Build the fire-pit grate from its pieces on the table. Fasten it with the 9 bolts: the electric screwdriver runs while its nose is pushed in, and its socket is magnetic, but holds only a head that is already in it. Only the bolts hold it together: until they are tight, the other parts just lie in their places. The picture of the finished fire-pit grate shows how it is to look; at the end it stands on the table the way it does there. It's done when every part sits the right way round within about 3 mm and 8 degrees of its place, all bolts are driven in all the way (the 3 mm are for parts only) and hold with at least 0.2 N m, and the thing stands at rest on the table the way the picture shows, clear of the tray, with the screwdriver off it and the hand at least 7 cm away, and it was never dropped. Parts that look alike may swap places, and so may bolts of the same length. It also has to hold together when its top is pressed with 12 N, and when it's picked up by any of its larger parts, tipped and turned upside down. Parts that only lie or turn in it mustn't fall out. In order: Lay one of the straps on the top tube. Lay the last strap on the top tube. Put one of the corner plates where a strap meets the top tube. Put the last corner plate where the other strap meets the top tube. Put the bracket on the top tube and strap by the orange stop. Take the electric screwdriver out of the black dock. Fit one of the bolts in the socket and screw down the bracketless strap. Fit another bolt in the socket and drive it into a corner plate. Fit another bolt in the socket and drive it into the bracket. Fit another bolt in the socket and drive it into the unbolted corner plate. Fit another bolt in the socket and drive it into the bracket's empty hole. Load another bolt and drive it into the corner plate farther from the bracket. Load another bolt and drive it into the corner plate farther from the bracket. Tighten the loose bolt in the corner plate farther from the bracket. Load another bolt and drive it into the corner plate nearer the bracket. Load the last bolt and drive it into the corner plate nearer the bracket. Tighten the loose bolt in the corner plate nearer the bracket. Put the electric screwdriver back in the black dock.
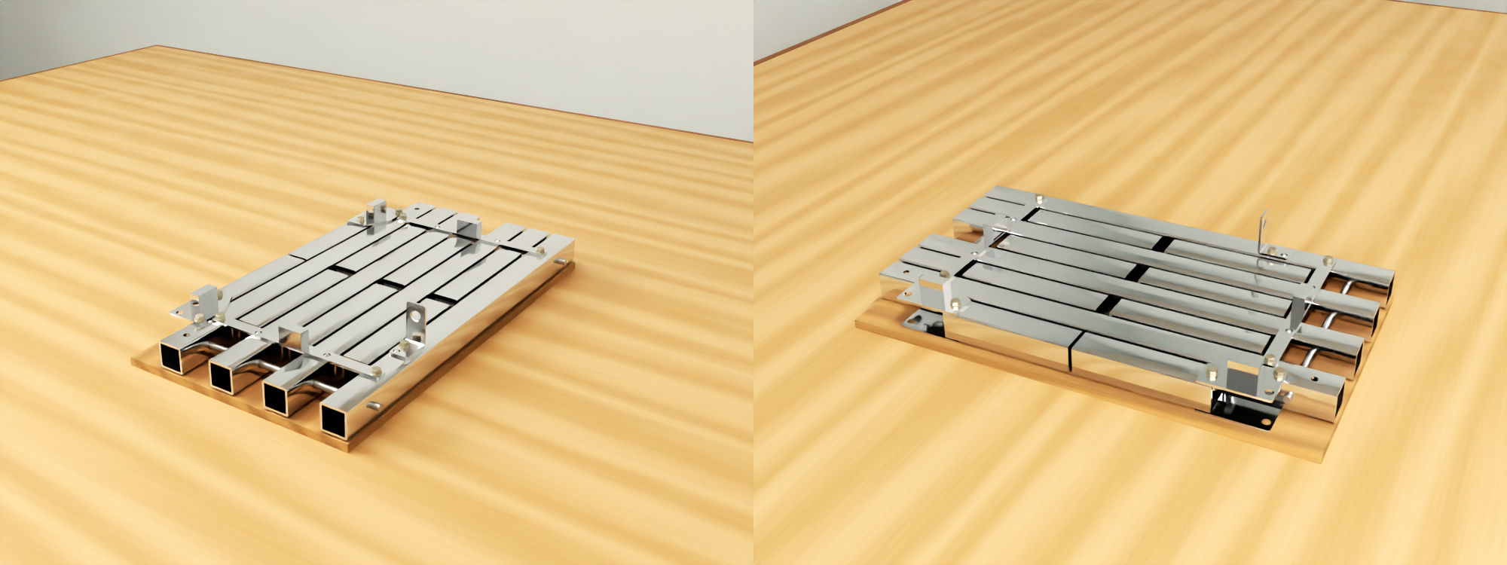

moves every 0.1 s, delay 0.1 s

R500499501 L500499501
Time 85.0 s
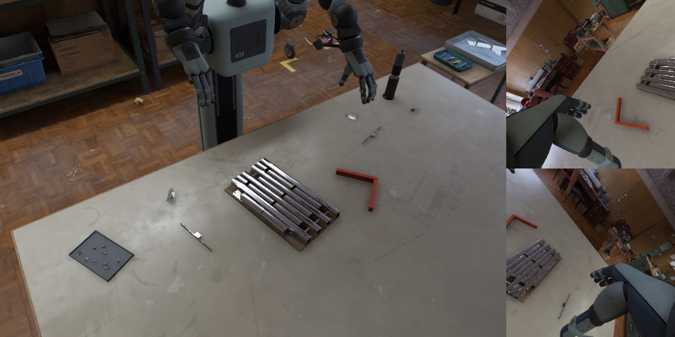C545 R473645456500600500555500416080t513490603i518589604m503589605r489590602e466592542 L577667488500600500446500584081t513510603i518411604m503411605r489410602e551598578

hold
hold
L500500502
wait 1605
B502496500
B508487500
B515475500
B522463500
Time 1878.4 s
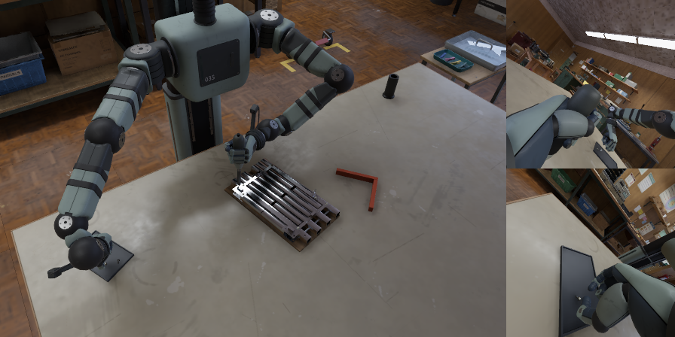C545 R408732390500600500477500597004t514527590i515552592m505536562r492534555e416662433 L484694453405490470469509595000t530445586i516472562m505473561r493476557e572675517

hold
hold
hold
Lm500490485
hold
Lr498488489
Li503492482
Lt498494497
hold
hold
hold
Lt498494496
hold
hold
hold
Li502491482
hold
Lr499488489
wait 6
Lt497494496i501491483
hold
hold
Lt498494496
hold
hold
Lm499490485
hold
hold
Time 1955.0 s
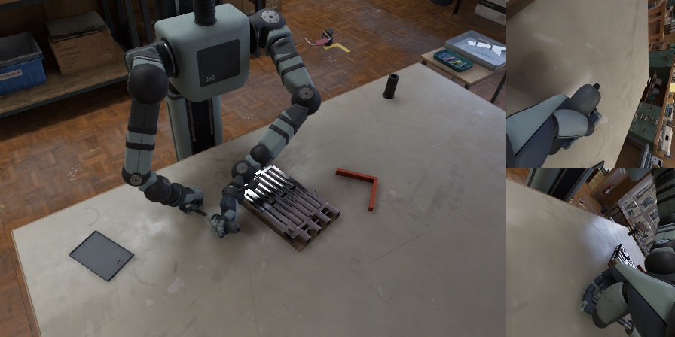C545 R461739438504600496568500574000t515533590i516544591m505537553r492536547e446629441 L478723406437480425480411540000t531445585i516472562m505473561r492476556e546683501

L492500508
Rt498503499 L493499507
L494499506
L495499506i501491483
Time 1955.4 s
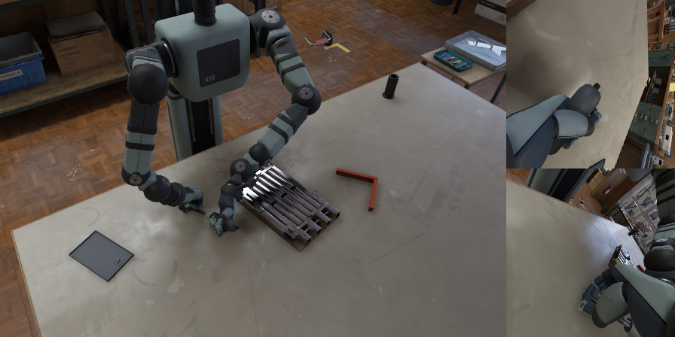C545 R460739438504600496568500574000t516533591i516544591m505537553r492536547e446629441 L477723407437480425479411541000t531445585i516472562m505473561r493476556e546683501

L494500505m499490486
R502500500 L494502505
L494503505
L495503505m500490486
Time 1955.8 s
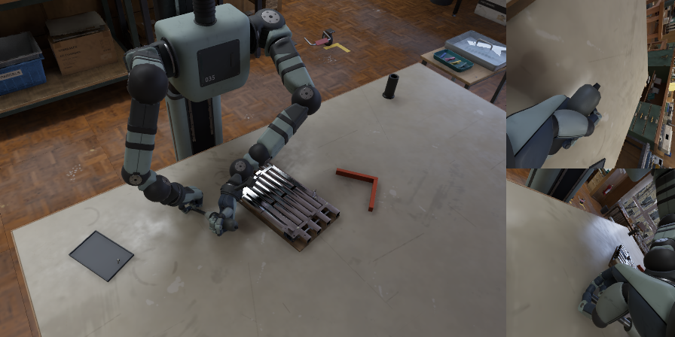C545 R460739438504600496568500574000t516533591i516543591m505537553r492536547e446630441 L477723407437480425479411541000t531445585i516472562m504473561r493476556e546683501

R503500499
L496502504
L498501502
Rt498502499i500497498 L501500500i502492483
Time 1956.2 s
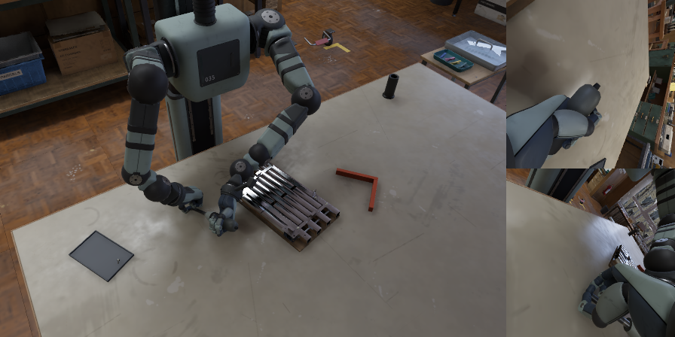C545 R460739438504600496568500574000t516533591i516543591m505537553r492536547e446630441 L477723407437480425480411540000t531445585i516472562m504473561r493476556e546683501

Rt499501500i500499500 L503499497
Rt500499500i500501500 L506498496
L509496494t497494497
Rt501498500i500502500 L513493491
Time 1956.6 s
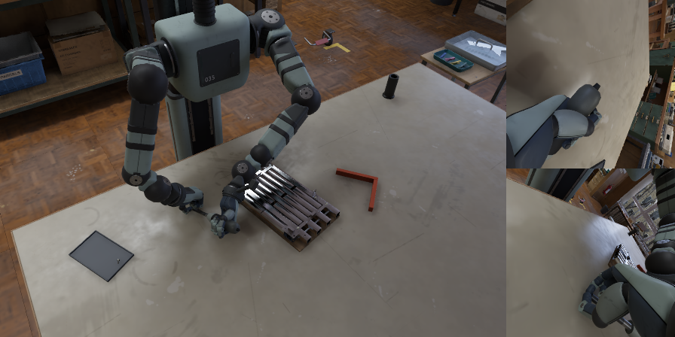C545 R461739437504600495568500574000t516533590i516544590m505537553r492536547e446630441 L480722404437480425480411540000t531445585i516472562m504473561r492476556e546683501

Rt500498500 L513492490r499488489
Rt500496500i500503500 L511492491
Rt500496500 L507495495
hold
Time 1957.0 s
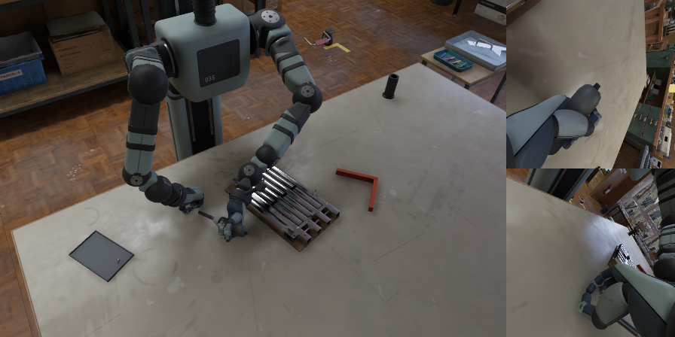C545 R461739437504600495568500574000t516530590i516546590m505537553r492536547e446630441 L484720401437480425480411540000t531445586i516472562m504473561r493476556e546681500

Lm501490486
Rt500499501
hold
hold
hold
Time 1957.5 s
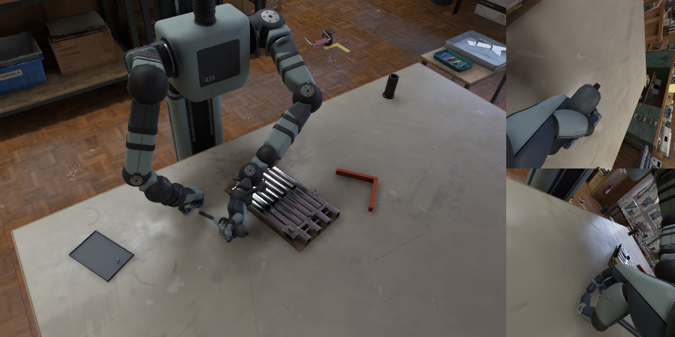C545 R461739438504600496568500574001t516529590i516547590m505537553r492536547e446630441 L484720401437480425480411540000t531445586i516472562m505473561r493476556e546681500

Lm500490486
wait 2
Rt499500500
Lt498494496
hold
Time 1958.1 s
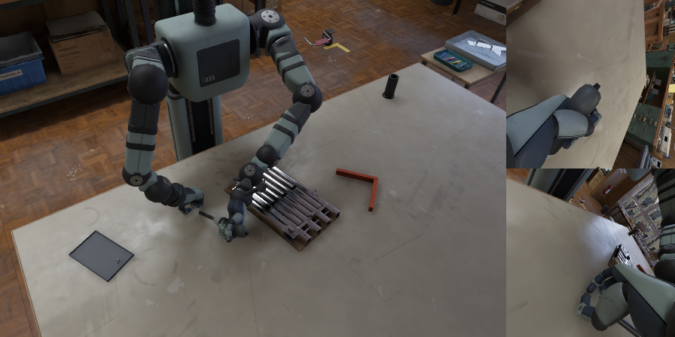C545 R461739438504600496568500574001t516529590i516547591m505537553r492536547e446630441 L484721401437480425480411540000t531445586i516472562m505473561r493476556e546681500

Rt500500501
hold
hold
hold
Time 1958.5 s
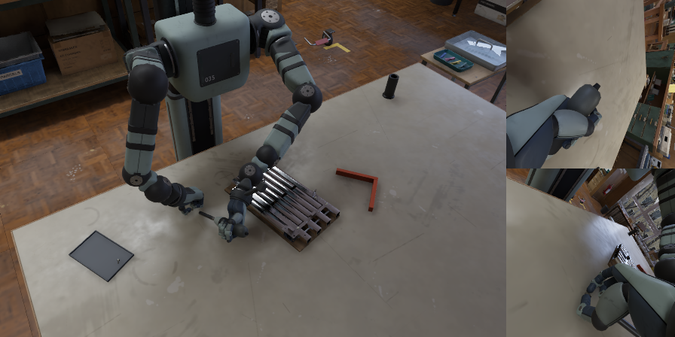C545 R461739437504600495568500574000t516529591i516547590m505537553r492536547e446630441 L484721401437480425480411540000t531445585i516472562m505473561r493476556e546681500

hold
hold
hold
hold
